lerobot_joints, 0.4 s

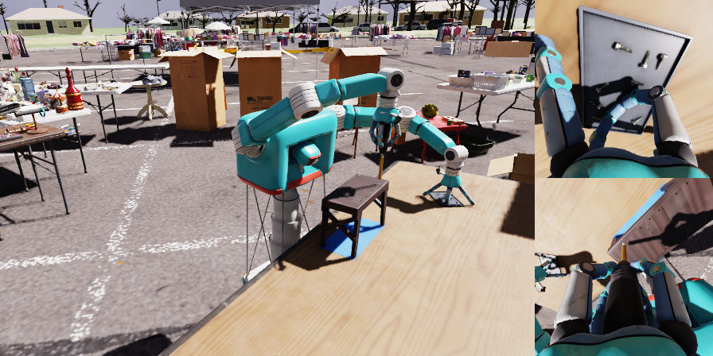R joints 126 28 -85 64 -57 98 53, 467 -8 343, 0 -1 -100, -98 -17 0, 28, tips 0 -20 122, 20 0 123, 0 21 122, -20 0 122. L joints 78 60 -91 64 -78 69 120, 566 424 0, 0 0 -100, -23 97 0, 0, tips 0 5 109, 96 0 109, 0 -7 109, -96 0 109. Torso joints 349. Base. Camera 1070 -1144 722, -67 64 -38, 70 71 -2
{"right_j1.pos": 125.8, "right_j2.pos": 28.0, "right_j3.pos": -85.0, "right_j4.pos": 64.0, "right_j5.pos": -57.0, "right_j6.pos": 97.7, "right_j7.pos": 53.0, "right_grip.pos": 22, "right_thumb_x.pos": 0.0, "right_thumb_y.pos": -20.5, "right_thumb_z.pos": 122.5, "right_index_x.pos": 20.2, "right_index_y.pos": 0.0, "right_index_z.pos": 123.0, "right_middle_x.pos": 0.0, "right_middle_y.pos": 20.6, "right_middle_z.pos": 122.4, "right_ring_x.pos": -20.0, "right_ring_y.pos": 0.0, "right_ring_z.pos": 122.4, "left_j1.pos": 78.1, "left_j2.pos": 60.4, "left_j3.pos": -90.7, "left_j4.pos": 63.6, "left_j5.pos": -78.2, "left_j6.pos": 69.1, "left_j7.pos": 120.3, "left_grip.pos": 0, "left_thumb_x.pos": 0.0, "left_thumb_y.pos": 5.0, "left_thumb_z.pos": 109.5, "left_index_x.pos": 95.7, "left_index_y.pos": 0.0, "left_index_z.pos": 109.0, "left_middle_x.pos": 0.0, "left_middle_y.pos": -7.0, "left_middle_z.pos": 109.4, "left_ring_x.pos": -95.7, "left_ring_y.pos": 0.0, "left_ring_z.pos": 109.0, "t1.pos": 349.0, "forward.pos": 0.0, "left.pos": 0.0, "turn_left.pos": 0.0}

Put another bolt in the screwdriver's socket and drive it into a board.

{"right_j1.pos": 125.9, "right_j2.pos": 27.8, "right_j3.pos": -85.0, "right_j4.pos": 63.7, "right_j5.pos": -57.0, "right_j6.pos": 97.9, "right_j7.pos": 52.9, "right_grip.pos": 10, "right_thumb_x.pos": 1.0, "right_thumb_y.pos": 2.5, "right_thumb_z.pos": 109.4, "right_index_x.pos": -13.7, "right_index_y.pos": -4.0, "right_index_z.pos": 100.0, "right_middle_x.pos": 7.0, "right_middle_y.pos": -10.4, "right_middle_z.pos": 102.4, "right_ring_x.pos": 6.0, "right_ring_y.pos": -4.0, "right_ring_z.pos": 107.3, "left_j1.pos": 77.8, "left_j2.pos": 59.9, "left_j3.pos": -90.7, "left_j4.pos": 63.1, "left_j5.pos": -78.1, "left_j6.pos": 69.0, "left_j7.pos": 120.0, "left_grip.pos": 0, "left_thumb_x.pos": 0.0, "left_thumb_y.pos": 3.7, "left_thumb_z.pos": 108.7, "left_index_x.pos": 91.0, "left_index_y.pos": 0.0, "left_index_z.pos": 113.5, "left_middle_x.pos": 0.0, "left_middle_y.pos": -3.0, "left_middle_z.pos": 107.3, "left_ring_x.pos": -90.1, "left_ring_y.pos": 0.0, "left_ring_z.pos": 113.3, "t1.pos": 348.9, "forward.pos": 0.0, "left.pos": 0.0, "turn_left.pos": 0.0}
